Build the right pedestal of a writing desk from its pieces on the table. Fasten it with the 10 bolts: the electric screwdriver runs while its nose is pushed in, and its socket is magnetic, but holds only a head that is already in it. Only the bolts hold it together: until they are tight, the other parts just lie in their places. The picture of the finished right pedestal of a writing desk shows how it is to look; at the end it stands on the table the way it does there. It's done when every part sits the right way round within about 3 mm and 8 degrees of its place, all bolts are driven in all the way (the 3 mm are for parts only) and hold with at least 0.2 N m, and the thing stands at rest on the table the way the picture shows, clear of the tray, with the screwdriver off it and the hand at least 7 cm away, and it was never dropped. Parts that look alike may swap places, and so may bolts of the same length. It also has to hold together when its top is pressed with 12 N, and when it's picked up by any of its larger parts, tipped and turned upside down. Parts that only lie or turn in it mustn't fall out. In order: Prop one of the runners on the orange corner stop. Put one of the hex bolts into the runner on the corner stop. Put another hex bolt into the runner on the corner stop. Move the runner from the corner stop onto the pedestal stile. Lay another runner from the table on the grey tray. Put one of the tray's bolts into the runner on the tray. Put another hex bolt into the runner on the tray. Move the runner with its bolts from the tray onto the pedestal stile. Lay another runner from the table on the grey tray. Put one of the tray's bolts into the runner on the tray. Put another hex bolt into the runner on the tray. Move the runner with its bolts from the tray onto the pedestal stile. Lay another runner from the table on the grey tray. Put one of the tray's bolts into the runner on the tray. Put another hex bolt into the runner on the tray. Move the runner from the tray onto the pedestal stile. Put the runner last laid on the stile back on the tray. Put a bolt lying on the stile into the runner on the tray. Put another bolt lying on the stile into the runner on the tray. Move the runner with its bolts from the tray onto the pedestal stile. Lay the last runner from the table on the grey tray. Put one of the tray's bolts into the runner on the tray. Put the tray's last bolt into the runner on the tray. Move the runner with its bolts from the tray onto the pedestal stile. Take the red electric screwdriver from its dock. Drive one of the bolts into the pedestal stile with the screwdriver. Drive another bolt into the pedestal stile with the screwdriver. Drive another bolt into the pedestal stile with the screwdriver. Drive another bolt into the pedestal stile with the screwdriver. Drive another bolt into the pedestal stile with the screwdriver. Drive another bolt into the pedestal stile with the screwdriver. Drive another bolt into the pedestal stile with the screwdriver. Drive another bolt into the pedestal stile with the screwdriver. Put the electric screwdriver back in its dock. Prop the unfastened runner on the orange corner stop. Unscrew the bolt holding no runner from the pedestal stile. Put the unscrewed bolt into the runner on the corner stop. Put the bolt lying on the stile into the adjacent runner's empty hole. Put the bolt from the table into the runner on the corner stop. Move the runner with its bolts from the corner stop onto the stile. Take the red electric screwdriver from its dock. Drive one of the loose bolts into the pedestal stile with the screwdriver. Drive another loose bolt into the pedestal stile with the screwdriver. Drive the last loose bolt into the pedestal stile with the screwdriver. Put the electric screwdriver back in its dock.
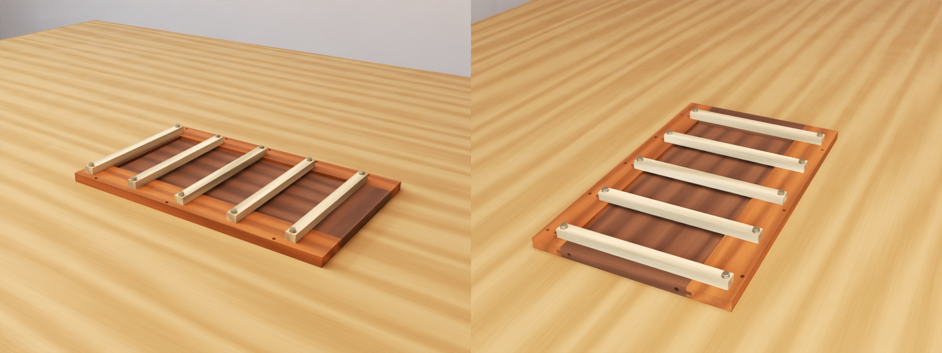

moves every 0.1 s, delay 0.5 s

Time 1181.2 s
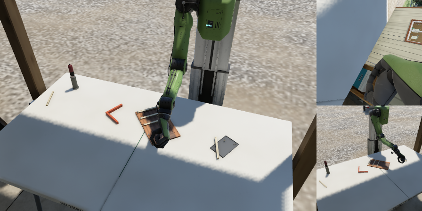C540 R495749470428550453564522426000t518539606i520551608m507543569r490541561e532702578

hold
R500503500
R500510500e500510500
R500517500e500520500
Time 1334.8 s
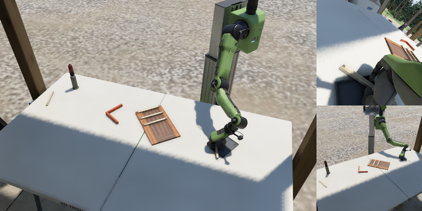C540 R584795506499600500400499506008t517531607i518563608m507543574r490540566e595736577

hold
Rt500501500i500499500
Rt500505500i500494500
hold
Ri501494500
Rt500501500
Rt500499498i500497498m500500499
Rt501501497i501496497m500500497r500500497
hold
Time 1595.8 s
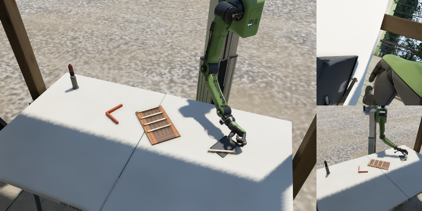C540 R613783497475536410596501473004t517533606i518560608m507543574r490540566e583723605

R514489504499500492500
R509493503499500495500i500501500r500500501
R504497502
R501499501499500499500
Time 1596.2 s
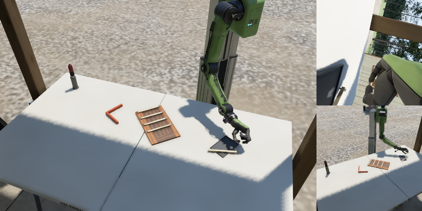C540 R620777499481535409596486474002t517535606i518559608m507543574r490540566e583723608

hold
R500500500500500500500
hold
B500500501
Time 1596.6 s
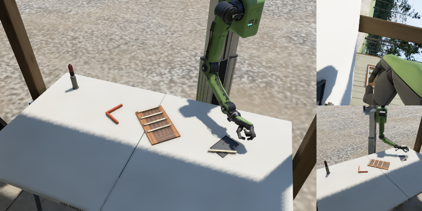C540 R624773500484536408594478475001t517535606i518559608m507544574r490540566e584724609

R503500500 B500500506
R508500501 B500500514
R515500501 B500500523
R519499501499500500500 B500500532
R520499502499499501500 B500500539
R520500503 B500500546
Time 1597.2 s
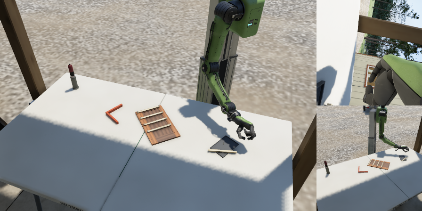C540 R624773500484536408594477475002t517535606i518559608m507544574r490540566e585724609

R518500503 B500500553
R518500504 B500500559
R517500505 B500500564
R515500505499499500500 B500500569
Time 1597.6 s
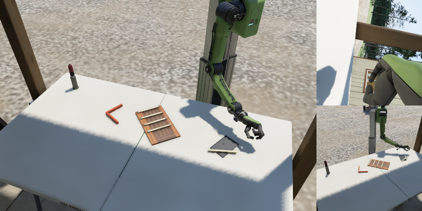C540 R643773501492535407596477483002t517535606i518559608m507544574r490540566e595725606

R513500506 B500500574
R512500506500499501500 B500500578
R510499505 B500500580
R508499505 B500500581
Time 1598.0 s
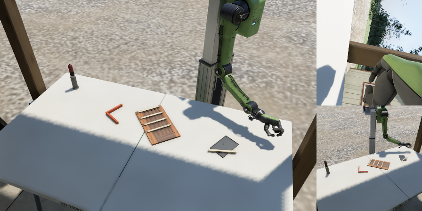C540 R677773508508535407597478500002t517535606i518559608m507544574r490540566e610725602

R505500504 B500500582
R503500503 B500500583
B500500583
B500500581
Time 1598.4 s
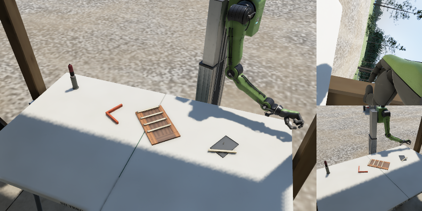C540 R715773526530534411595479523002t517535606i518559608m507544574r490540566e627725601

R498500499 B500500577
R496500496 B500500574
R495500493 B500500570
R495499492 B500500565
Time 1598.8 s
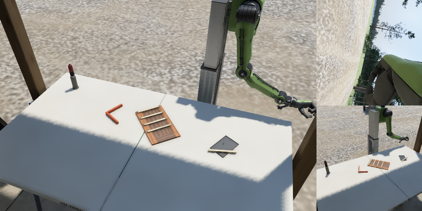C540 R746773553551534421586479546002t517535606i518559608m507544574r490540566e642725604

R494499491 B500500559
R494500488501501500500 B500500553
R494500486 B500500546
R494500485 B500500539
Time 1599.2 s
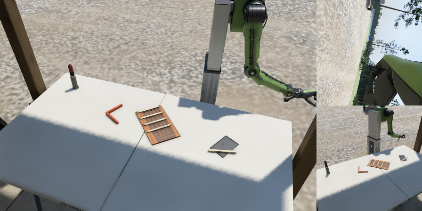C540 R766773582568534435573479565002t517535606i518559608m507544574r490540566e653725607

R494500484 B500500532
R494500482 B500500524
R494500482501500500500 B500500515
R494500480
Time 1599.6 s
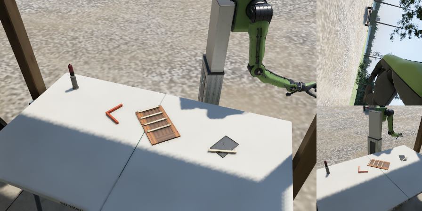C540 R776773602578535447561478576002t517535606i518559608m507544574r490540566e659725608

R494500478501501500500 B494500494
R493501474 B483500479
R489500468501501501500 B470501461
R484500464501501502500 B460502446
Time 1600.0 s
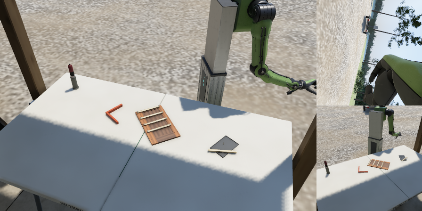C540 R778773608582535454555478581002t517535606i518559608m507544574r490540566e661725605

R484500465 B452503438
R488501474501501501500 B448503435
R494501485 B449503436
B454503441
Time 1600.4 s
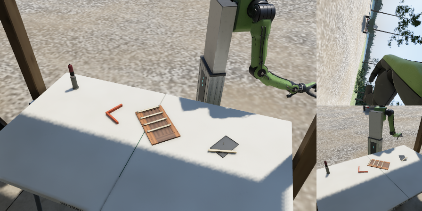C540 R769774593579536451558477578002t517535606i518559608m507544574r490540566e648723595

R505500505499500500500 B462502452
R512500515 B473501468
R521499524499499499500 B487501485
R526499528498499499500
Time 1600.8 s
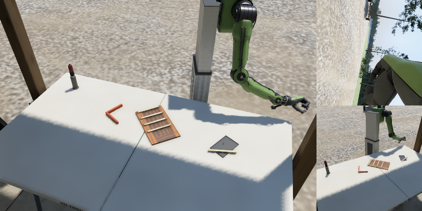C540 R725774554567539437573477564002t517535606i518559608m507544574r490540566e610721584

R523500525498499499500
R514500516
R504499508
hold
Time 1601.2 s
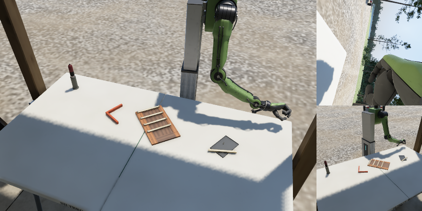C540 R698774545559538429581477554002t517535606i518559608m507544574r490540566e592722589

R499500502
hold
hold
hold
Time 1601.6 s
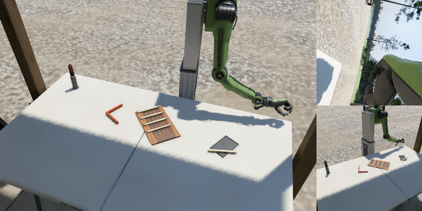C540 R706773554560536428580477556002t517535606i518559608m507544574r490540566e597724594

B500500500
hold
hold
R498500499501500500500
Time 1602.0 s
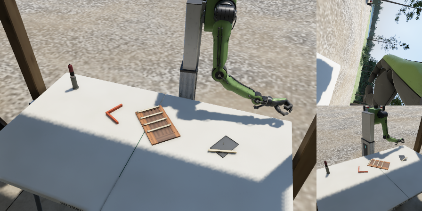C540 R706773554560536428580477556002t517535606i518559608m507544574r490540566e597724595

R491499496503500499500
R481499492507500498500
R468500487511500497500
R459501483514499496500
